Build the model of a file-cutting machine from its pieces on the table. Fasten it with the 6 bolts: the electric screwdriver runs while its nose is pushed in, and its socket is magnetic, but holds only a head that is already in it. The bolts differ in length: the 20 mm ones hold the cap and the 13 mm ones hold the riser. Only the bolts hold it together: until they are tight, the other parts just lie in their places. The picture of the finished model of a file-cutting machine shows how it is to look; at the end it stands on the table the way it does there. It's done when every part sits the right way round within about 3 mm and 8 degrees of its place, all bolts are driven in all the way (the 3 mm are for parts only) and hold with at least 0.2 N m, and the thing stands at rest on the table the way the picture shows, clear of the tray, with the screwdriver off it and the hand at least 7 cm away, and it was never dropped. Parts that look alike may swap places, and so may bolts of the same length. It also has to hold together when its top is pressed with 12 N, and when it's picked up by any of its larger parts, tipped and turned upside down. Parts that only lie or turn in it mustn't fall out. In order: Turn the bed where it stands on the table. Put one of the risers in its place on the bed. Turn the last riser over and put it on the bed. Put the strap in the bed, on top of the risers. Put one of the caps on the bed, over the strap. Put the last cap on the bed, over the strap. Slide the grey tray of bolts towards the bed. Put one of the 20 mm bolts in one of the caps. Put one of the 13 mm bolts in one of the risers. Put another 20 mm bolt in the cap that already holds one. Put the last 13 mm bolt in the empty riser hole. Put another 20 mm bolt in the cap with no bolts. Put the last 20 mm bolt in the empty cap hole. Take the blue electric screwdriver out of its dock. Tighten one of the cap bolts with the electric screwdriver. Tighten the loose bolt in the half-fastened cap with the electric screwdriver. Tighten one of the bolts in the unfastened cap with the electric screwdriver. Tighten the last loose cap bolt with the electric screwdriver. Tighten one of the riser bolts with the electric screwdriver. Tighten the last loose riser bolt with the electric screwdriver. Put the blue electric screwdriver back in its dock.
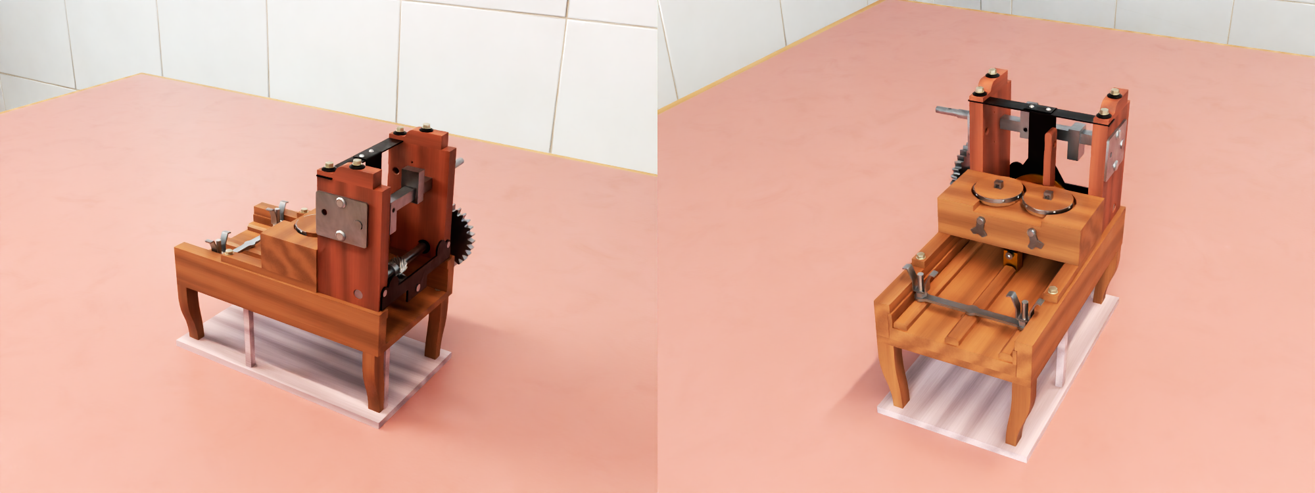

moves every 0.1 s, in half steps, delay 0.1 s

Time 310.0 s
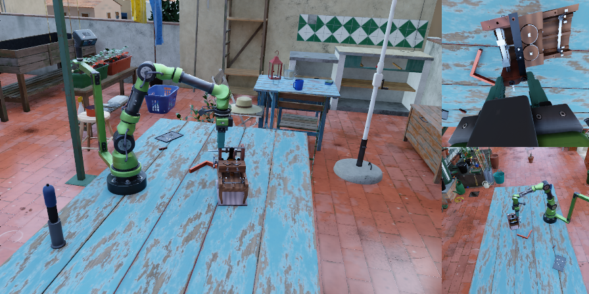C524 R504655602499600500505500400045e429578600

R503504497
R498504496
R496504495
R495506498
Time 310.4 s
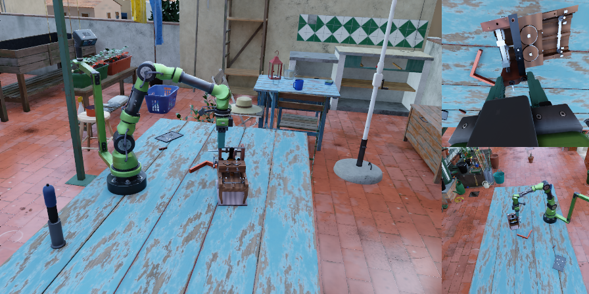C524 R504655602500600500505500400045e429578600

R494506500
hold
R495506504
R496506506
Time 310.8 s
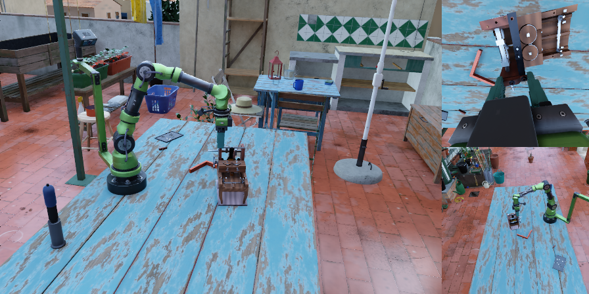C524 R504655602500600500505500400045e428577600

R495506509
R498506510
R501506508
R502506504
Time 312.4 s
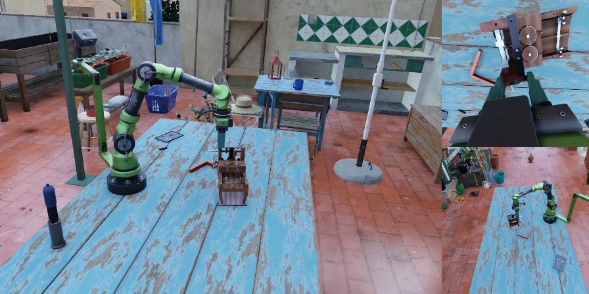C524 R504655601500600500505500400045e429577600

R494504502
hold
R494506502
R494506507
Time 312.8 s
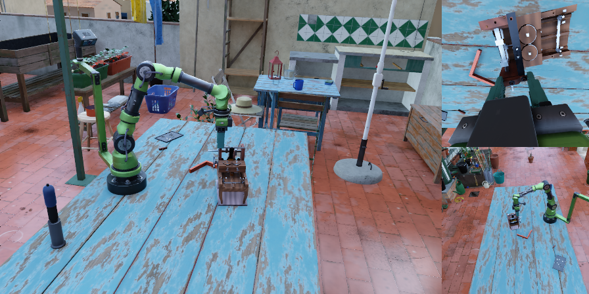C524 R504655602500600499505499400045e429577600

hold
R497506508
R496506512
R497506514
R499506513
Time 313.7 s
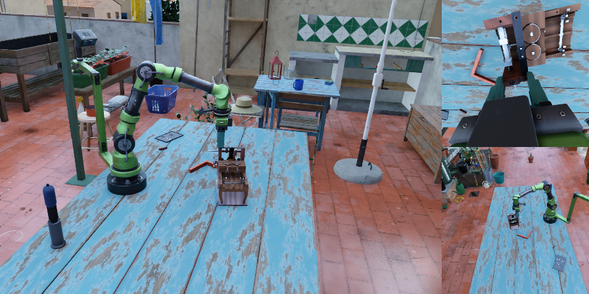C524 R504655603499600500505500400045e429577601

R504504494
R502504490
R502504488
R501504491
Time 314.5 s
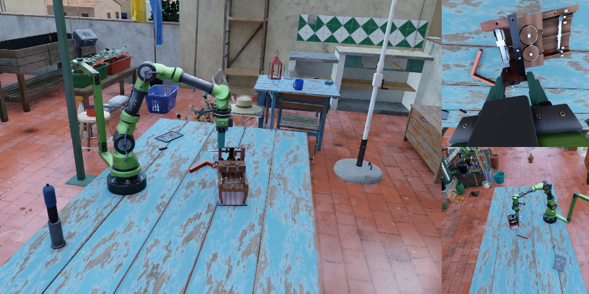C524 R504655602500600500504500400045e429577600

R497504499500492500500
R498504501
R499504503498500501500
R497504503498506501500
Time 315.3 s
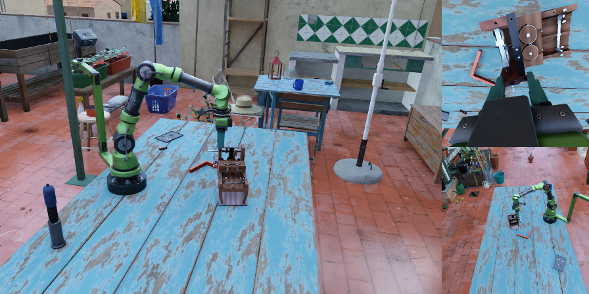C524 R504655602500600500504500400045e429577600

hold
R501504502500504500500
R500504500500508500500
R500504500501502502500
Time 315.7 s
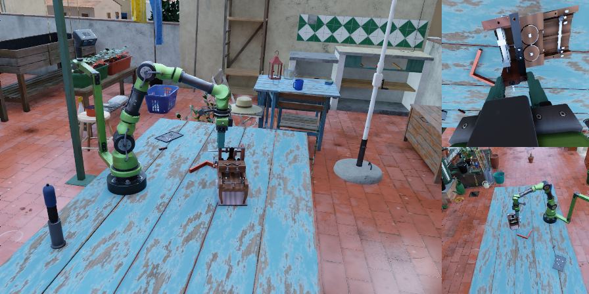C524 R504655603500600499505499400045e429577600

R501504497501496502500
R500504496500492500500
R500504496499496498500
R498504496500504500500
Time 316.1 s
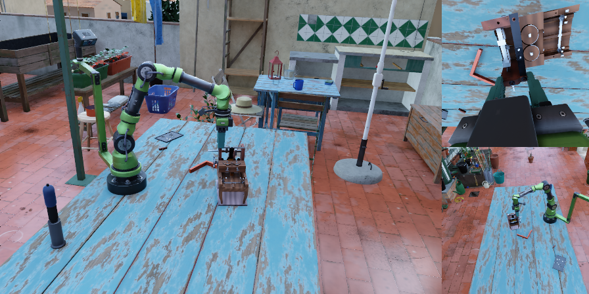C524 R504655602499600500507500400045e429578600

R498504494500508500500
hold
R498504496498498501500
R497504499498492501500
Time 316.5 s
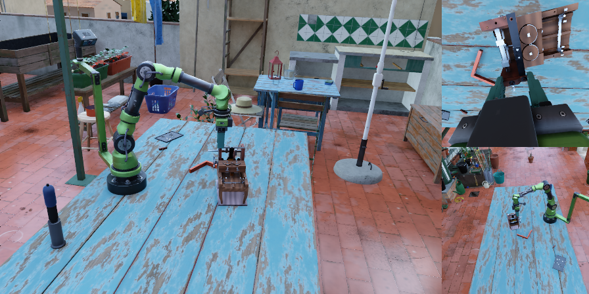C524 R504655602500600500504501400045e429577600

R498506501
R497506503498502501500
R497504503499506503500
R498504505501506502500
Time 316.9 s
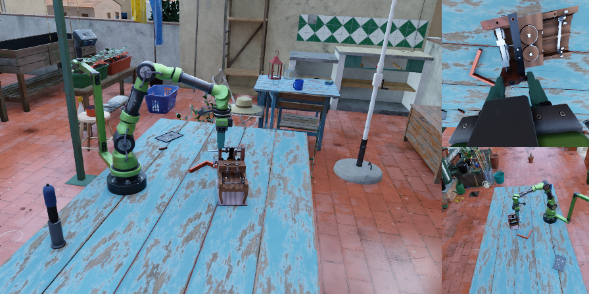C524 R504655602500600500506500400045e429577600

R500506506500500500500
R502504506500492500500
R503504503
R501504502
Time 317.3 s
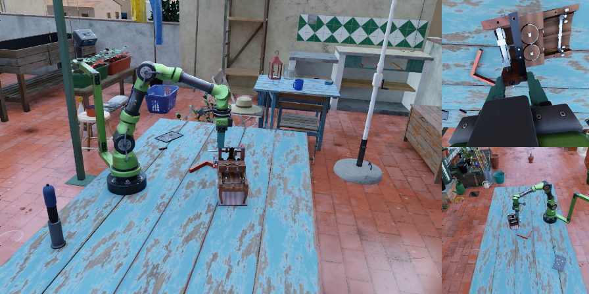C524 R504655603499600500506500400045e429577600

R501504502500500500500
R499504503500502500500
hold
R498502501500502500500
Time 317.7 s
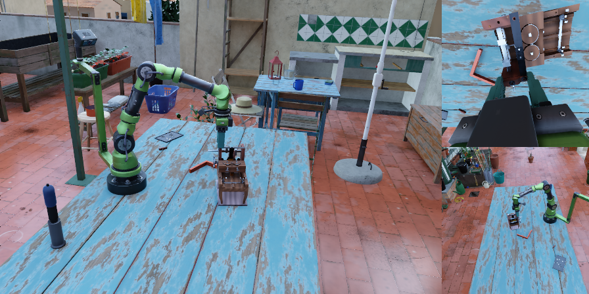C524 R504655603499600499505499400045e429578600

R500504500500504500500
R502504499500506500500
R504504498
R505502496
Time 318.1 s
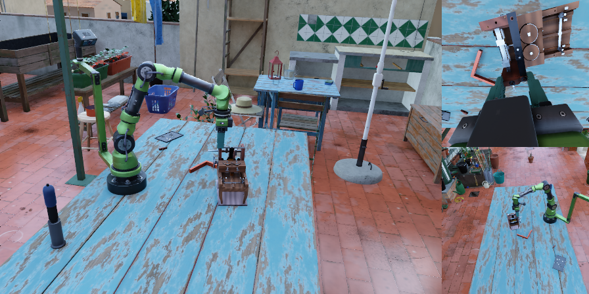C524 R504655603499600500503500400045e429578600

R504502494499498498500
hold
R503502492
R502502490499496498500
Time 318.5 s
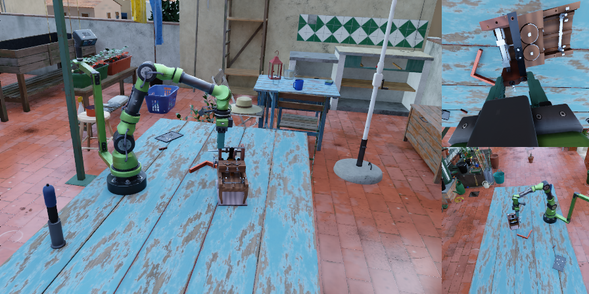C524 R504656602499600500504500400045e430578600

hold
R502502488497502499500
R500504489497504499500
R501504491497506499500
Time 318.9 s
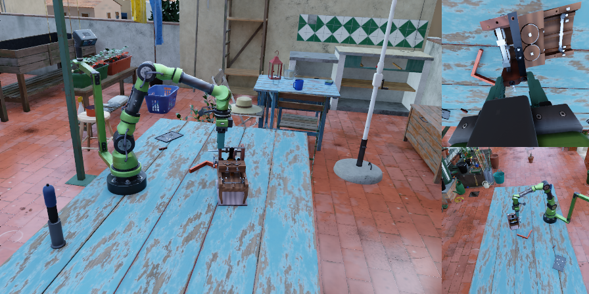C524 R504656602499600501504501400045e429578600

R500504494
R498504496
R499504498496500500500
R498504501496496502500
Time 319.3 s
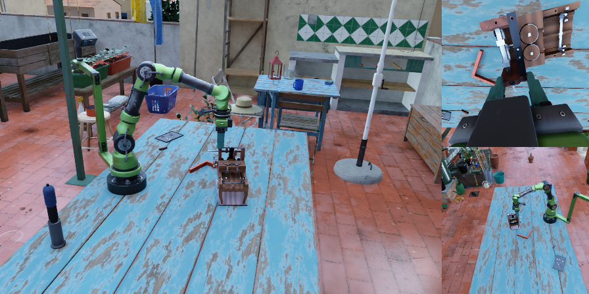C524 R504656603500600501503501400045e429577600

R499504503498494501500
R499504503500494500500
hold
R499506503501498502500
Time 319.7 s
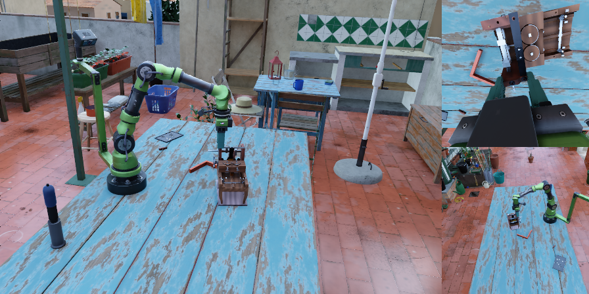C524 R504656603500600500505500400045e429577600

R497504503
R498504505
hold
R497504508
R498504510500498500500
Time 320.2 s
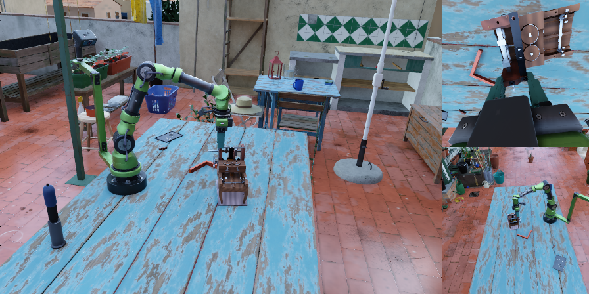C524 R504656603500600500505500400045e429577600

R498506512
R499506509
R501504508
R502504510
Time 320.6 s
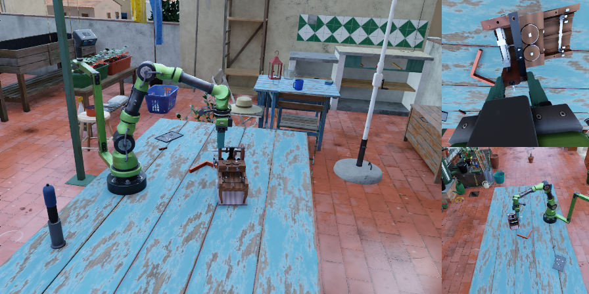C524 R504655603500600499505499400045e429577601

R504504509
R504504505
R505504502502498499500
hold
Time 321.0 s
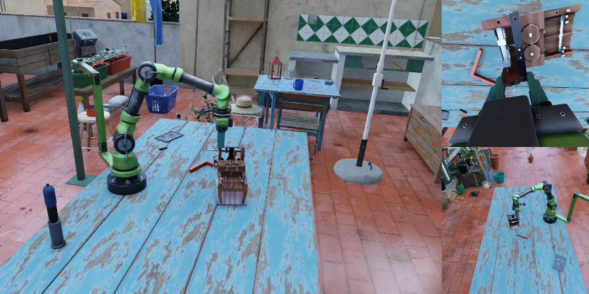C524 R504655603499600499505500400045e430578601

R504502505499498498500
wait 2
R502500504
R501498502499502498500
R500494500499504498500
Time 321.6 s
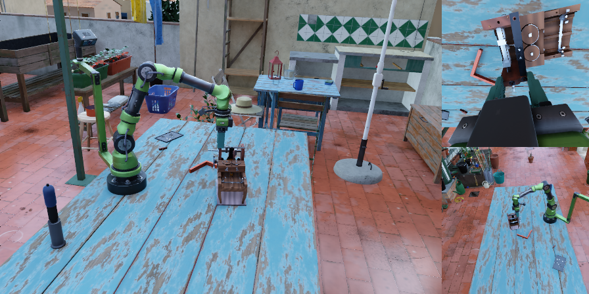C524 R504655603498600499504499400045e430578601

R501496502501504497500
R502500504502504499500
R501506502500502500500
hold
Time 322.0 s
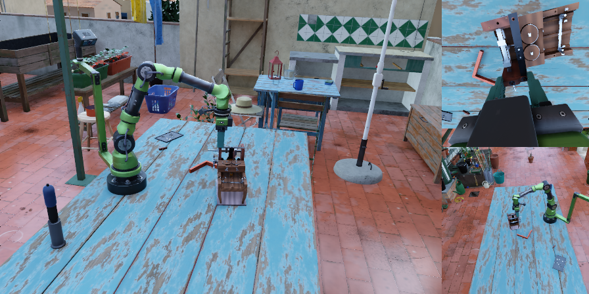C524 R504655604499600500501500400045e429578601

R500508500
hold
R499506498
R499504498498498501500
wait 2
R499506498500502500500
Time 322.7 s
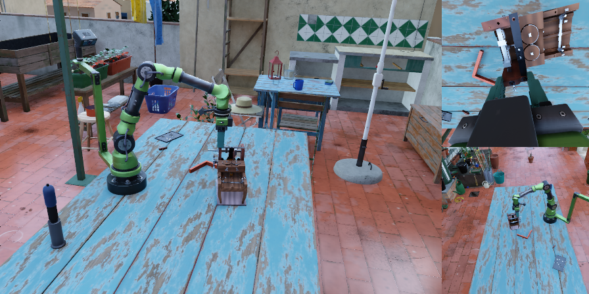C524 R504655603499600499502499400045e429578601

R500506496500500500500
R502506495498494501500
R502504495498492501500
R500504496498498501500
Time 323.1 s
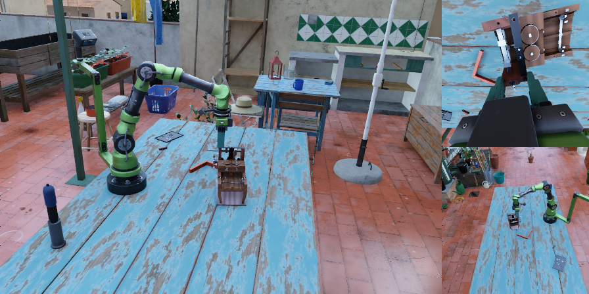C524 R504655603499600500503500400045e429578601

R500506494500506500500
R500504494499508498500
R498506494497504499500
R497506497498496501500
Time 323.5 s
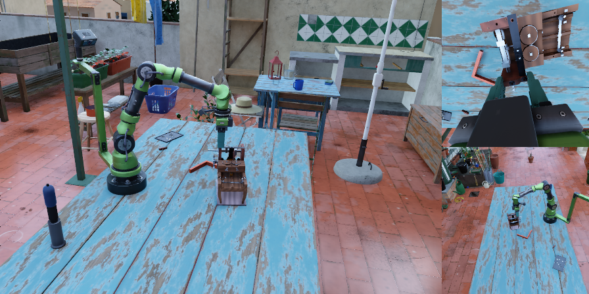C524 R504655603500600500501500400045e429577600

R497506497499492503500
R495506498
R494504500498504501500
R495506504498508501500
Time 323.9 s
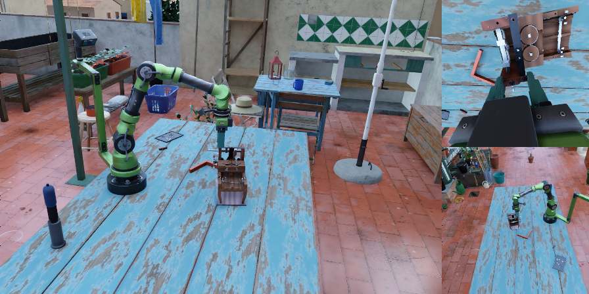C524 R504655603500600500504500400045e429577600

hold
R500506504501496502500
R500506504500492500500
R500506504
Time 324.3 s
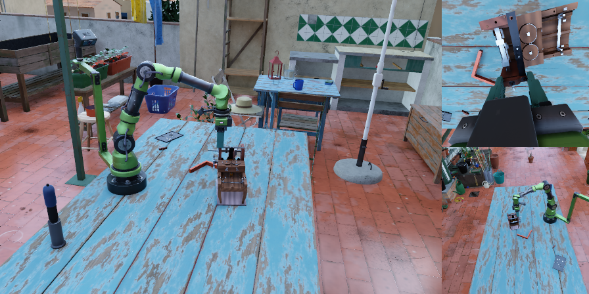C524 R504655603499600500502500400045e429577600

R500506504498502501500
R499506503499506503500
R498504501501506502500
R501504502500500500500
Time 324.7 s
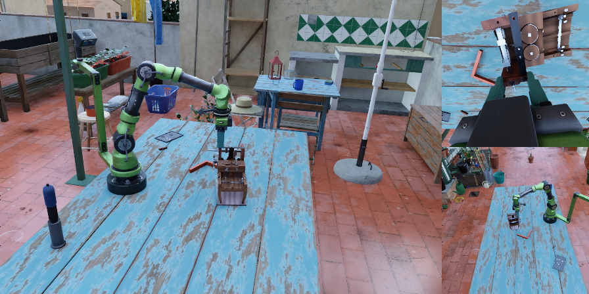C524 R504655603499600499502499400045e429577601

R501506502500494500500
R500506500500492500500
R500504500500498500500
hold
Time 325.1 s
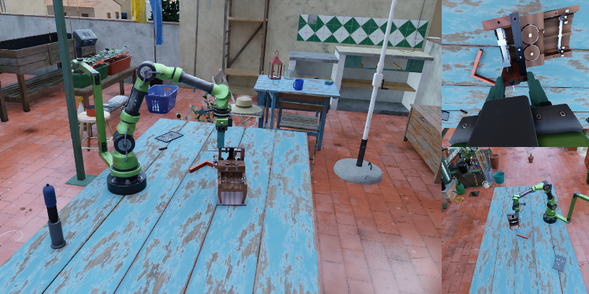C524 R504655603500600499505499400045e429577600

R500504500500502500500
hold
hold
hold
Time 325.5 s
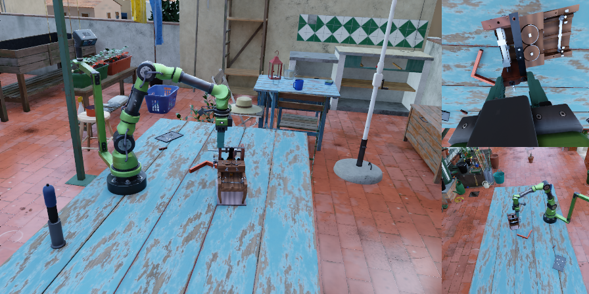C524 R504655603500600499503499400045e429577600

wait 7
R500502500500500500515
R500502500500500500511
hold
hold
hold
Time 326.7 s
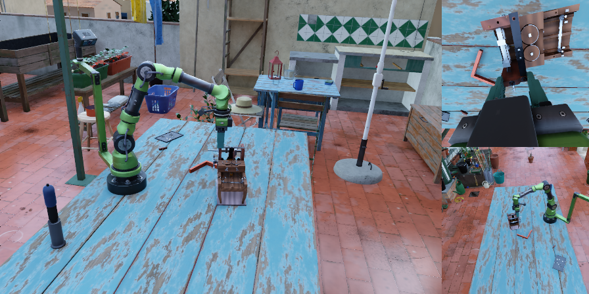C524 R504656603500600499503499400045e429577601

hold
hold
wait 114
R500496500
R499482503
